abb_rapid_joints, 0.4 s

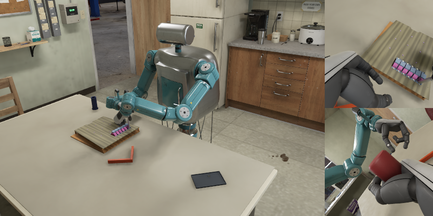R joints 19 20 -12 98 110 -84 16, 360 -67 178, -71 70 2, 70 71 -6, 0, tips 34 65 102, 20 39 65, 6 39 65. L joints 65 13 -37 75 70 -99 34, 510 35 178, -66 -34 -68, -74 44 50, 14, tips 15 -26 124, 15 -68 125, 7 -44 74. Torso joints 268. Base. Camera 1219 1217 899, -57 -70 -43, -76 64 -3
T_ROB_R: MoveAbsJ [18.9,20.1,-12.4,97.9,109.9,-84.2,16.1], vmax, fine, tool0;
T_ROB_R: g_MoveTo 0.0;
T_ROB_R: Set_thumb [34.3,64.8,102.1];
T_ROB_R: Set_index [20.3,39.4,65.5];
T_ROB_R: Set_middle [5.9,39.3,64.6];
T_ROB_L: MoveAbsJ [64.7,12.5,-36.6,75.1,69.9,-98.7,34.4], vmax, fine, tool0;
T_ROB_L: g_MoveTo 14.4;
T_ROB_L: Set_thumb [15.0,-26.2,124.3];
T_ROB_L: Set_index [15.1,-67.7,124.9];
T_ROB_L: Set_middle [6.5,-43.6,74.0];
Set_torso [267.7];
Set_base [0.0,0.0,0.0];

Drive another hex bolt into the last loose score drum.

T_ROB_R: MoveAbsJ [18.7,20.2,-12.4,97.8,109.8,-84.2,15.7], vmax, fine, tool0;
T_ROB_R: Set_thumb [34.3,66.1,101.7];
T_ROB_R: Set_index [22.0,48.5,57.6];
T_ROB_R: Set_middle [6.3,47.3,56.5];
T_ROB_L: MoveAbsJ [64.6,12.5,-36.6,75.2,69.9,-98.7,34.4], vmax, fine, tool0;
T_ROB_L: g_MoveTo 14.2;
T_ROB_L: Set_thumb [15.2,-26.7,124.3];
T_ROB_L: Set_index [15.1,-67.6,124.9];
T_ROB_L: Set_middle [6.5,-43.6,74.1];
Set_base [0.0,0.1,0.0];
